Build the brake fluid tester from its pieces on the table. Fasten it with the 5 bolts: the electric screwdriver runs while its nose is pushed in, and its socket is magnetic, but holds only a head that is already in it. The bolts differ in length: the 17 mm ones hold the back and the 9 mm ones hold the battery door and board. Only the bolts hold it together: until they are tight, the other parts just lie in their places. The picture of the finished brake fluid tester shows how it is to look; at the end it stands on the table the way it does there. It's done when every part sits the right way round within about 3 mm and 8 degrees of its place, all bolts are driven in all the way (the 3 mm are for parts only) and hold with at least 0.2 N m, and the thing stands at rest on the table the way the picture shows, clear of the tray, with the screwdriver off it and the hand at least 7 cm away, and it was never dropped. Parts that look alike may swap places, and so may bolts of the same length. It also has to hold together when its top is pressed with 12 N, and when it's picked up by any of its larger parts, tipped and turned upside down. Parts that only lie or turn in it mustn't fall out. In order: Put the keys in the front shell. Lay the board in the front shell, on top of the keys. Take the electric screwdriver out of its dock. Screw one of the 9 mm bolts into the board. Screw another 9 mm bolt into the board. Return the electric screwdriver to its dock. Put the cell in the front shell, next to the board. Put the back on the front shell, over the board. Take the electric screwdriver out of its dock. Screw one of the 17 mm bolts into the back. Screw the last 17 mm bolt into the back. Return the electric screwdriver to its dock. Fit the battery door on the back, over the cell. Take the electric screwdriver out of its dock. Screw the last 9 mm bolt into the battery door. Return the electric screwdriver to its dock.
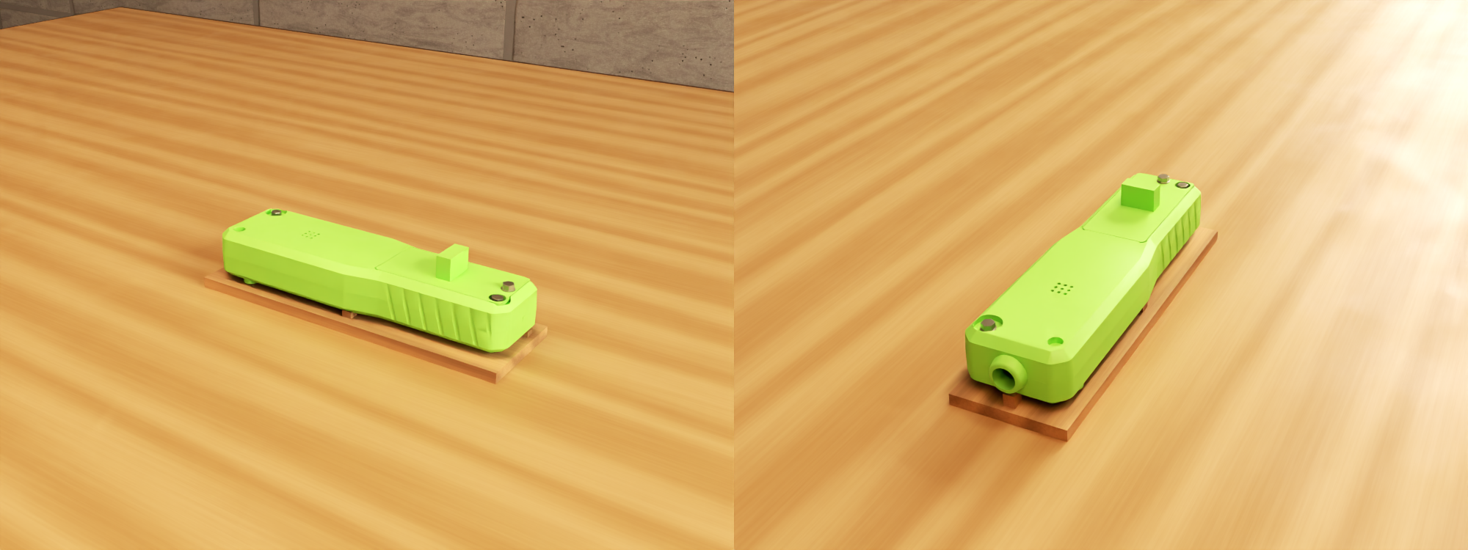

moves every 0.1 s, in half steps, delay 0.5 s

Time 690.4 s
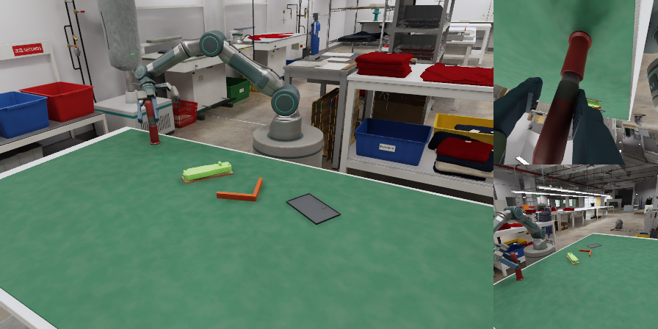C525 R394616624527565429594497533032e462537653

R503476499
R503462499
R503454499499500502500
R503442499501500503500
R503432499504500506500
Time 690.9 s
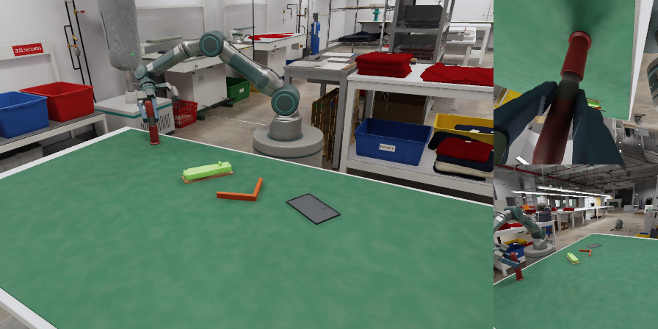C525 R394616624527565429594496533032e462537653

R504426500506500507500
R507428499506500507500
R504438500507500505500
R504448500505500504500
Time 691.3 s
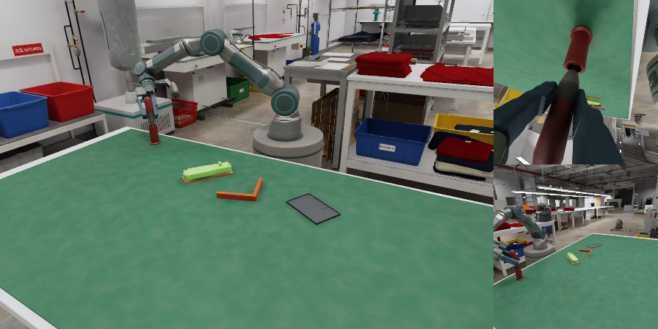C525 R393609624527565429595497532032e464534653

R502462501503500503500
R502474501
R502486501
R503492499
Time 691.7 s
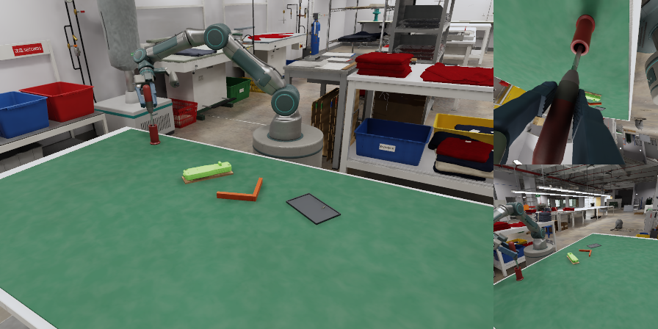C525 R394595624524569432595499532032e470528651

hold
hold
hold
hold
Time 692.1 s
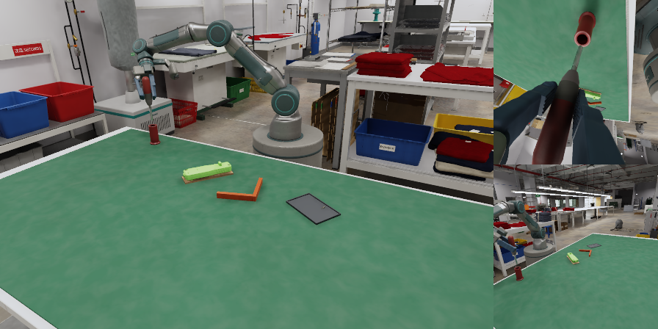C525 R394589624523571434595500532032e471526650

hold
hold
hold
R504496502502500501500
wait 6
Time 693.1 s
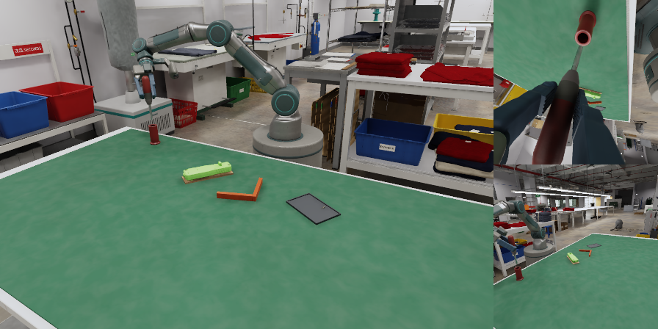C525 R394589623523572434595500532032e471526650

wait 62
R514496493499498502500
R527496481499496502500
R550494463500492500500
R566492447500490500500
R578494439500488500500
R586494436500488500500
R586498436500486500500
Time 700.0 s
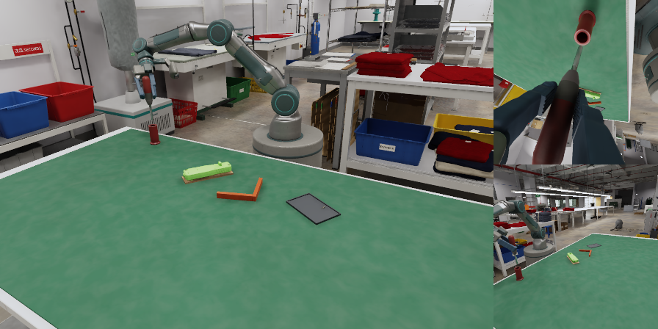C525 R396589622523571434594501533032e473524649

R584498434500486500500
R579496436500486500500
R577492437500486500500
R578488438500486500500
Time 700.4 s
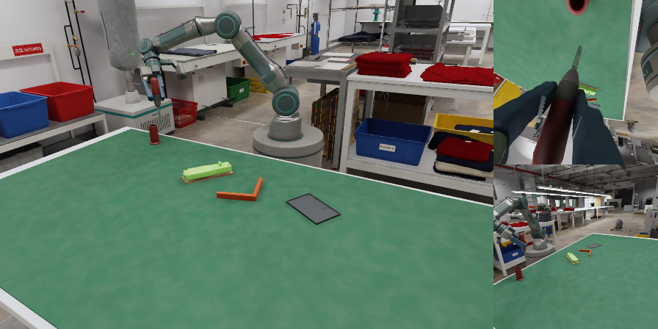C525 R410589610528571436592500540032e483516643

R583488437500486500500
R588494435499486502500
R591502434499486502500
R587502433498488499500
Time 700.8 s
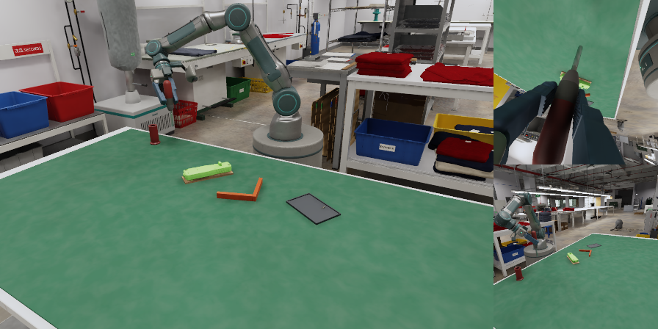C525 R427589596534572439587500549032e493509637

R582498435498488499500
R583498433500486500500
R583498431500486500500
R585498432500486500500
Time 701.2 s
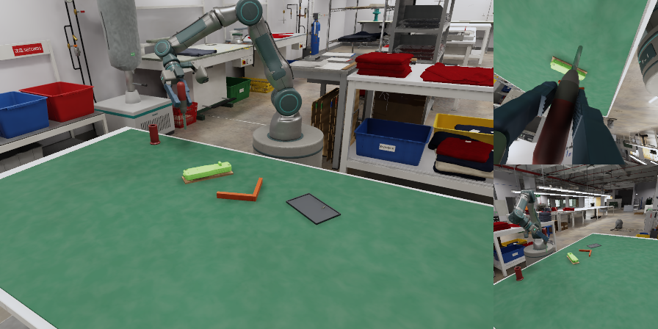C525 R444589583539572443582501557032e504504632

R583494433498488499500
R583492431498488499500
R582492428497486501500
R583490431497486501500
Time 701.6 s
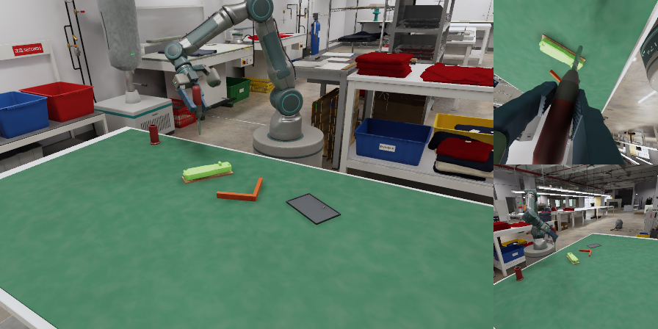C525 R460590569545572447576501565032e513501628

R583488433498488499500
R583490433498488499500
R579494431498486499500
R579496431498486499500
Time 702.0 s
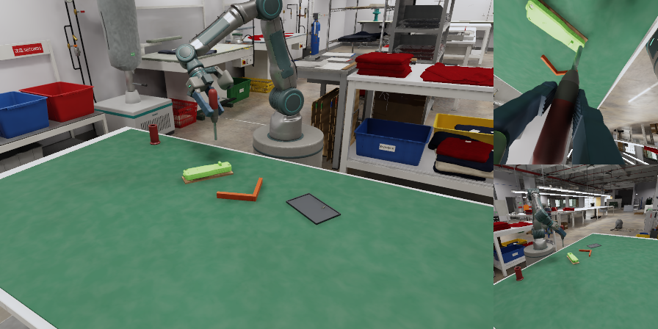C525 R477589554549572451570501571032e520500626

R579496431500488500500
R580496434498488499500
R580498434497488501500
R577500435498488499500
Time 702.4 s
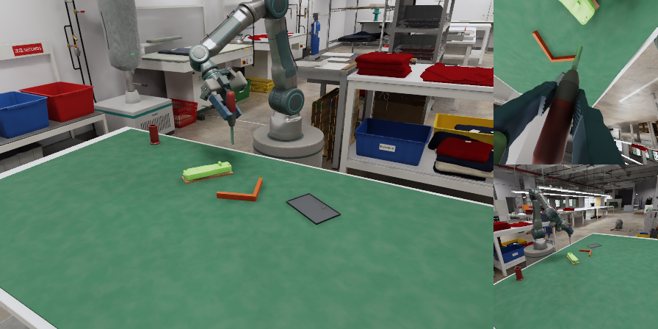C525 R494588541554572455563501578032e524499623

R578498438498488499500
R580496438498486499500
R583494437498486499500
R583496433498488499500
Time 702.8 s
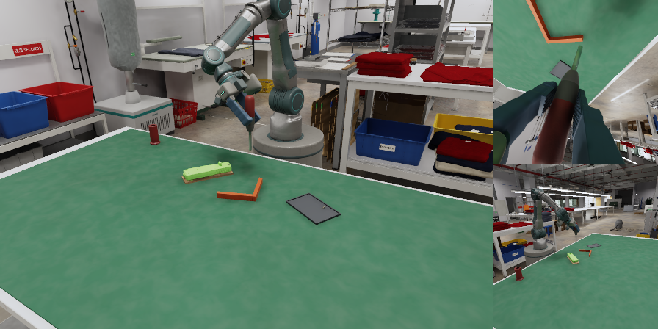C525 R510589527557572461556501583032e526500618

R582498430498488499500
R580498429498488499500
R579500431498488499500
R574508432498488499500
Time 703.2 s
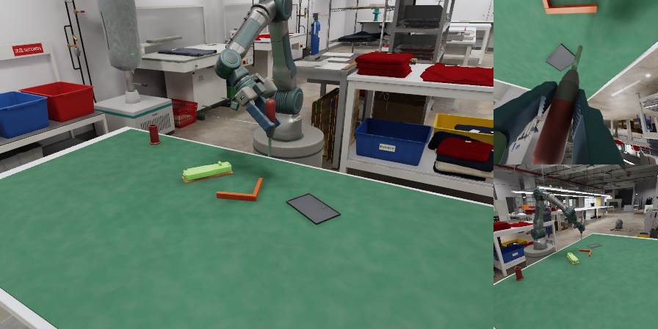C525 R526589514561572466547501588032e527501611

R572522433498488499500
R560544441498490499500
R548564453498492499500
R530568471
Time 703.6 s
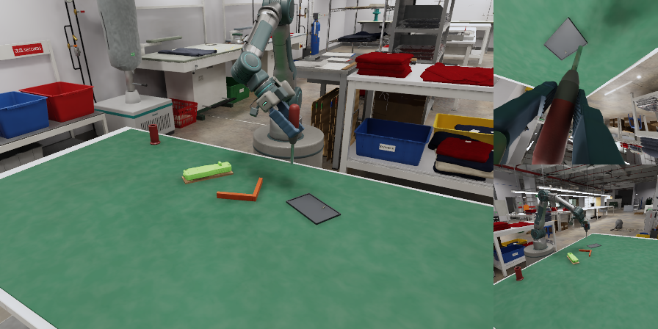C525 R543590500564572472539501592032e529504600

R515562485
R504548495498500499500
R501536498
R497520501
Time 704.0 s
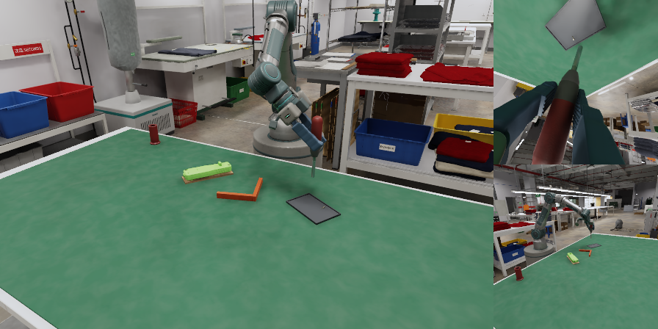C525 R555598488566572477532501595032e531511587

hold
hold
hold
hold
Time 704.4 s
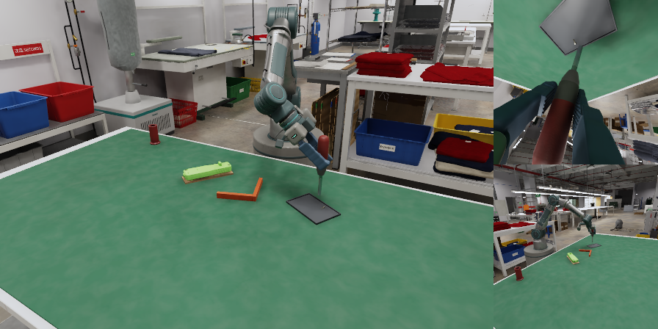C525 R558610485566571477531501595032e531515580

hold
hold
hold
hold
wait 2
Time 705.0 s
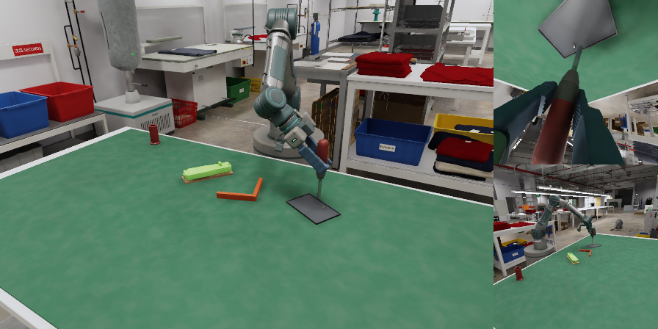C525 R558611485566571477531501595032e530515580

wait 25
R500496500
R502498496
R505502493
R505504493
R505502493
R503500493
R503498493
R502500494
R504502495
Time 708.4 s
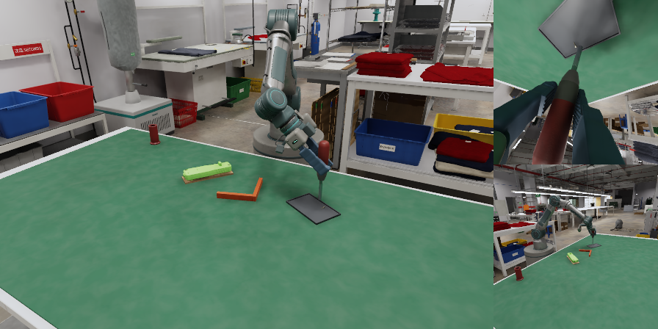C525 R559612484566571477531501595032e531516578

R504504495
R506504496
R504502500
R504502502
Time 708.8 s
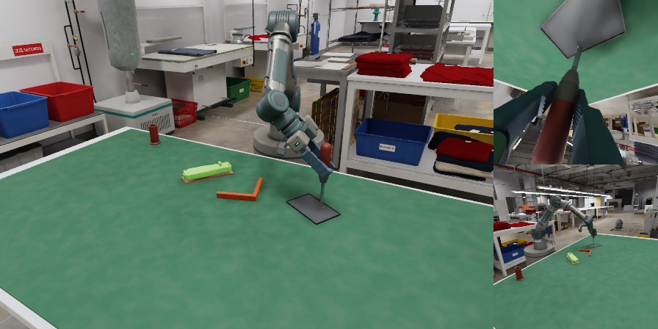C525 R559613482566571477531501595032e531517577

R501502503
R501500503
R501498503
R504498502
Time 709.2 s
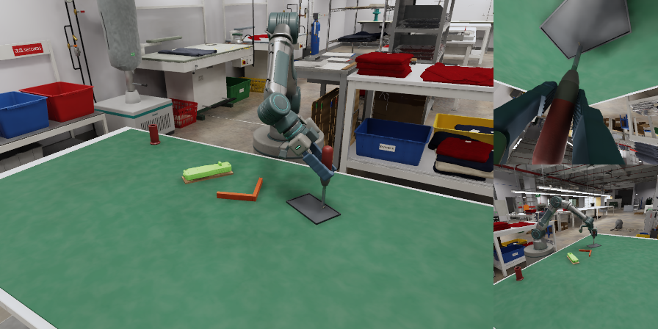C525 R561615481566571477531501595032e531518575

R502498501
R500498500
R499500502
R498502504
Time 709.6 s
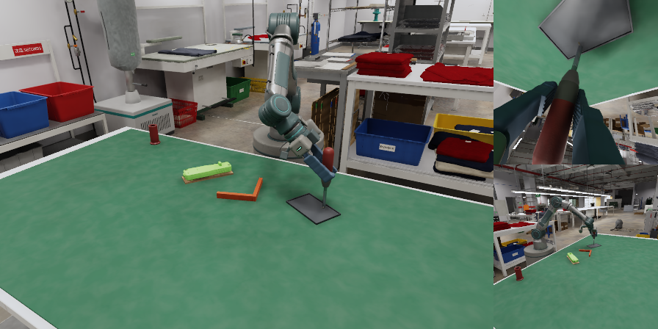C525 R561615481566571477531501595032e531519575

R499496502
hold
R499496502
hold
